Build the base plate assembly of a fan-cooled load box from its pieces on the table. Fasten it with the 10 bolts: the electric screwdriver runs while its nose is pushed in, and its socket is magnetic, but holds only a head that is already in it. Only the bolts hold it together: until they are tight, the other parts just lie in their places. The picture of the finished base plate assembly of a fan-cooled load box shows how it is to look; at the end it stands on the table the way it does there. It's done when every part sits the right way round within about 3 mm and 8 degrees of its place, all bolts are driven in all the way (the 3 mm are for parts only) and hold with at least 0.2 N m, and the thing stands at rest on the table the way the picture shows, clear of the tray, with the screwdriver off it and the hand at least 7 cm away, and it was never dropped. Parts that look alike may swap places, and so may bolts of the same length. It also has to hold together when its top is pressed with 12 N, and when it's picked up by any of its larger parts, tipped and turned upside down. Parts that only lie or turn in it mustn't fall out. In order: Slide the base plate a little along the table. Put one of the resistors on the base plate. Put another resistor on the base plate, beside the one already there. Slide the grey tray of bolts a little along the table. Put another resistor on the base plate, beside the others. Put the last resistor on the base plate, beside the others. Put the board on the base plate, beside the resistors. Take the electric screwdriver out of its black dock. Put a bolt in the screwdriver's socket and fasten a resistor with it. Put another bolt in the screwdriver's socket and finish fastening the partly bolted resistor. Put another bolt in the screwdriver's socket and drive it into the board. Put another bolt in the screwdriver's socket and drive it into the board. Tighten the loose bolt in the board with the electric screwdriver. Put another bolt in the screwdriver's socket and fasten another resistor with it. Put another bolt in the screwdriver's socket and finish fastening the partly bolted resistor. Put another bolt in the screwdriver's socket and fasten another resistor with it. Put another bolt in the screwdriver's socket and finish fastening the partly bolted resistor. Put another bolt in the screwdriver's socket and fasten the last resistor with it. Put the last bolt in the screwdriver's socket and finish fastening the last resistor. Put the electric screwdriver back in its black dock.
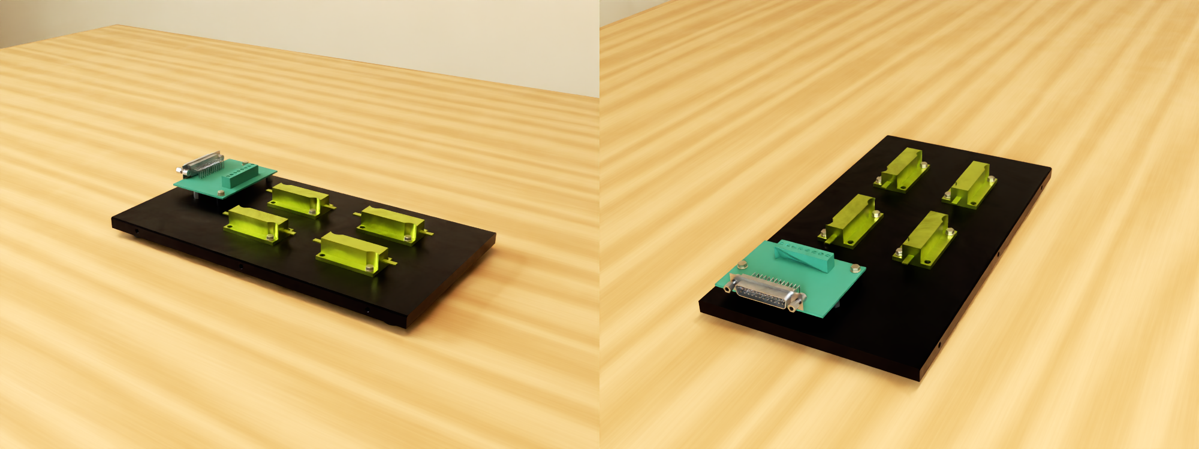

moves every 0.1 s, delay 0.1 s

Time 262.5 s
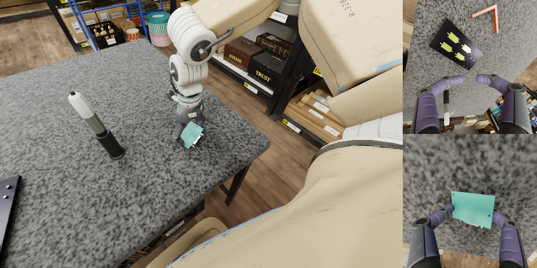C552 R491609334497600497569504572049t500462646i500528646e541512340 L374539246479594527411470535020t500518630i500482631e394486175 E463552

R500496499t500505500i500503501
R499495498t500505500i500502501
R498494497t500501500i500499500
R498493497t500503500i500492499
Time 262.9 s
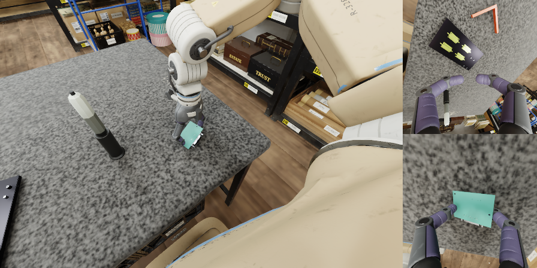C552 R491608333497600497569504572047t500467646i500530647e541512340 L374539246479594527411470535020t500518630i500482631e394486175 E463552

R499492498
R500491499t500504499i500493499
R500489499t500504499i500494499
R500489499t500504499i500495499
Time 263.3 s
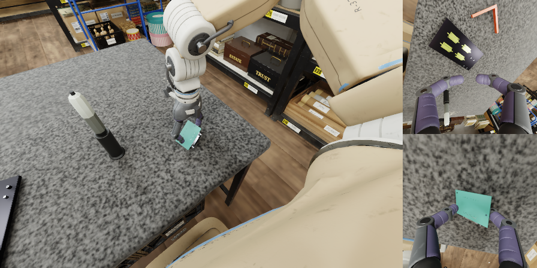C552 R490605333497600497569504572036t500470645i500523645e540510339 L374539246479594527411470535020t500518630i500482631e394486175 E463552

R499489498t500503500
R497489496t500503500i500497500
R496488494i500497500
R495489493t500503500i500497500
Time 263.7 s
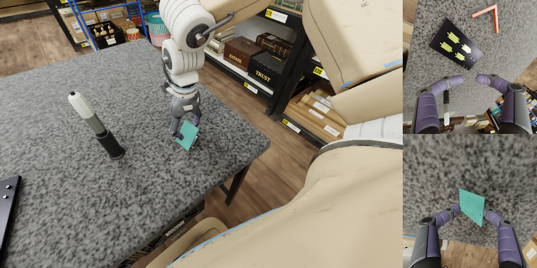C552 R489601332497600497569504572027t500474645i500518645e541507338 L374539246479594527411470535020t500518630i500482631e394486175 E463552

R495491492i500497500
R494493492t500503500i500497500
R494494493i500497500
R494495493t500503500i500497500
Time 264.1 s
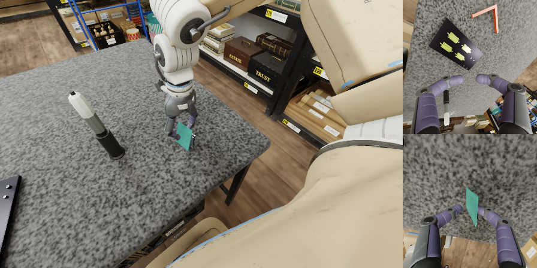C552 R486597329497600497569504572021t500477645i500515645e538505336 L374539246479594527411470535020t500518630i500482631e394486175 E463552

R494496492t500503500i500497500
R495497493i500497500
R497498495t500502500i500497500
R498500497t500502499i500497499
